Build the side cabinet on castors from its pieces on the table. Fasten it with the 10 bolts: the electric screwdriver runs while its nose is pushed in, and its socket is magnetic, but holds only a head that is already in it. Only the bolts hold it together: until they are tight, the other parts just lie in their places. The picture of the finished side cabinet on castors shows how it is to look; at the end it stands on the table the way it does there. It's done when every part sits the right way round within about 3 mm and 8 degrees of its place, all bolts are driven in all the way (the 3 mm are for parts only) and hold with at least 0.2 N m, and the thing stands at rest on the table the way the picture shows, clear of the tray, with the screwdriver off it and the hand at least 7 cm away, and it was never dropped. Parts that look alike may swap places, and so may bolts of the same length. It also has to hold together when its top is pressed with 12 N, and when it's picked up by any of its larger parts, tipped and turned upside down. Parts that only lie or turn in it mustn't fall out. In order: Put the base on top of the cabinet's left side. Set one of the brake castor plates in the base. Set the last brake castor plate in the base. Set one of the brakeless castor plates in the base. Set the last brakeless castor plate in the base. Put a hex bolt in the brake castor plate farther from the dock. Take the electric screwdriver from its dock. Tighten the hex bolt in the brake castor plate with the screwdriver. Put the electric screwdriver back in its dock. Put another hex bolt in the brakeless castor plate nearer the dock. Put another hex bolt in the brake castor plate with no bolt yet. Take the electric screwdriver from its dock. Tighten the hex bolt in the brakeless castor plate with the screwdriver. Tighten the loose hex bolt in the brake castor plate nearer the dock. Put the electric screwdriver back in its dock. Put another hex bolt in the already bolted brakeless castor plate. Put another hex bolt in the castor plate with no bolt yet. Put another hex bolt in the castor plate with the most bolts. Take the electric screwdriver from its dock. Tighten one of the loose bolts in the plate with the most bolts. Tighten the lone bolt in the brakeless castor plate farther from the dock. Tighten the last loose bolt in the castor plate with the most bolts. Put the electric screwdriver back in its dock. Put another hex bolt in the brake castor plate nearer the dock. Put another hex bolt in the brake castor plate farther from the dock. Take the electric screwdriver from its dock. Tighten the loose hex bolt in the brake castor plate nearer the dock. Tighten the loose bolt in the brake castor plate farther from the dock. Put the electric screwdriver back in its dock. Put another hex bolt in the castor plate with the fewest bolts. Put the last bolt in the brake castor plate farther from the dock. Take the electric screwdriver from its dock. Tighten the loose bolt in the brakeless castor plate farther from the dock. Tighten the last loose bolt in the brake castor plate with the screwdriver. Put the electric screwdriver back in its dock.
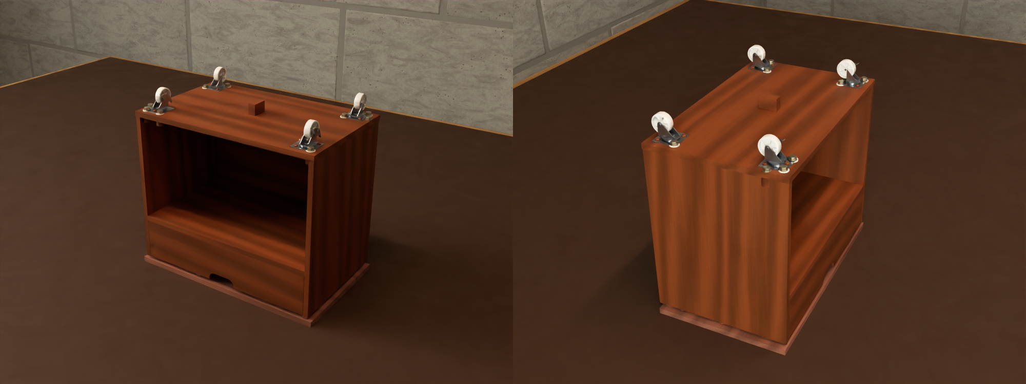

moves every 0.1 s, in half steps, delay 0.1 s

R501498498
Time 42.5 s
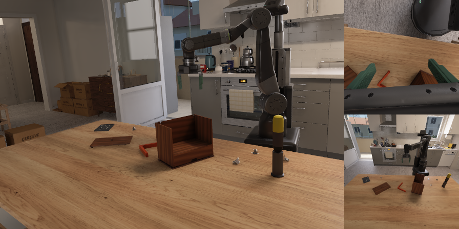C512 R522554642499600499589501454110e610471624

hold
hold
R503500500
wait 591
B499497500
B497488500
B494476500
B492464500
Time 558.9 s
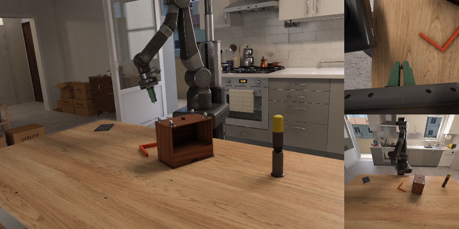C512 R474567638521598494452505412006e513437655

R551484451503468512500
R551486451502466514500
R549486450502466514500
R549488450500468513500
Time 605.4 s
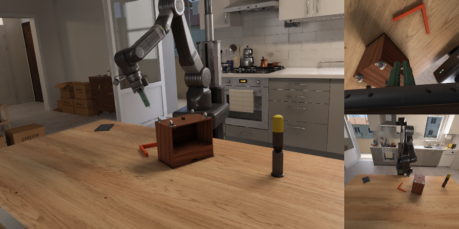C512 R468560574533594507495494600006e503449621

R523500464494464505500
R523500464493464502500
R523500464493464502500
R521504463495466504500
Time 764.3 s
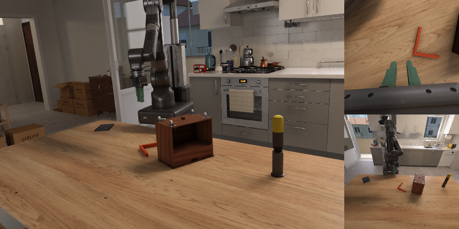C512 R454564625500600500551500414019e479436678

R454516563499536502500
R454514563500536503500
R455514564502536501500
R455516564502536501500
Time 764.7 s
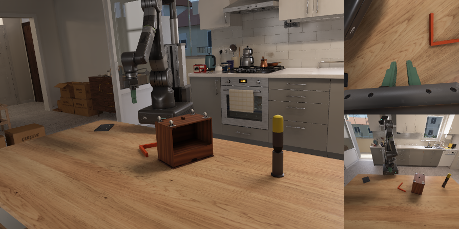C512 R444567639500600500525500403019e477435683

R457516563502536501500
R455516561502536501500
R454516563502538501500
R455518564502538501500
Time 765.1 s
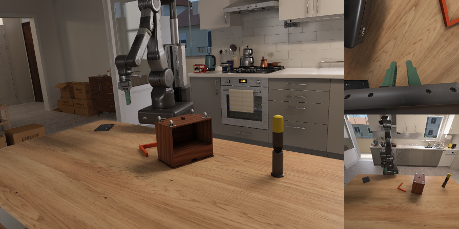C512 R434571652501600500497500400019e473435684

R455518564502536501500
R457520563500536503500
R458520564500536503500
R458520564502536501500
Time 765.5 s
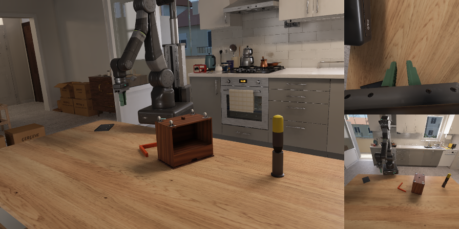C512 R424575666500600500468500405019e467436683

R458520564502536501500
R457522565502536501500
R457522565502536501500
R458524564502536501500
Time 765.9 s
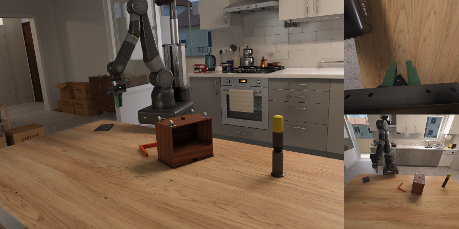C512 R415580681500600500443500418019e456438683

R458524564502538501500
R458526564502538501500
R459526562502536501500
R461528563502536501500
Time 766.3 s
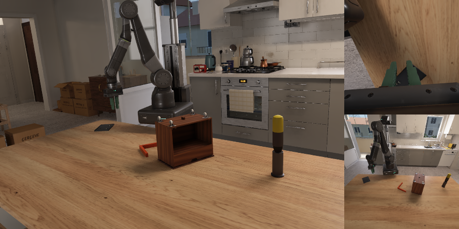C512 R406585695500600500422500437019e443442686

R463530565502536501500
R461530563502536501500
R462532562503536500500
R463534560503536500500
